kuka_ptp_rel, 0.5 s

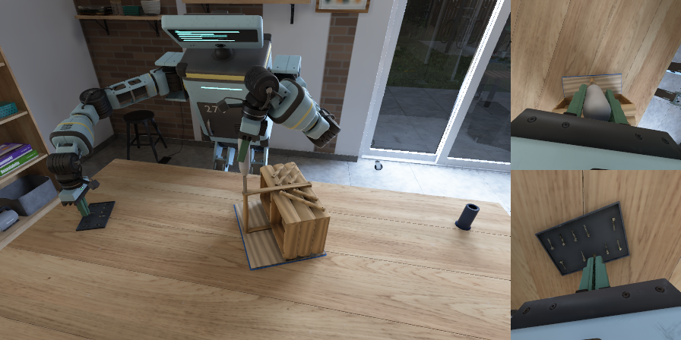R joints 106 46 -100 65 -89 71 93, 594 -408 793, 1 0 -100, 96 27 1, 2. L joints 100 30 -42 91 82 -116 -26, 544 181 1076, 4 -26 -97, -99 -17 0, 34. Torso joints 415. Base. Camera 1213 364 1468, -82 -18 -54, -21 98 0

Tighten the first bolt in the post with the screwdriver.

R: PTP_REL {A1 -0.22, A2 -0.04, A3 -0.06, A4 0.00, A5 -0.04, A6 -0.15, A7 0.06}
R: GRIP(4.6)
L: PTP_REL {A1 8.09, A2 3.66, A3 -6.69, A4 -1.91, A5 7.80, A6 2.32, A7 0.59}
L: GRIP(23.6)
SET_torso({t1 1.4})
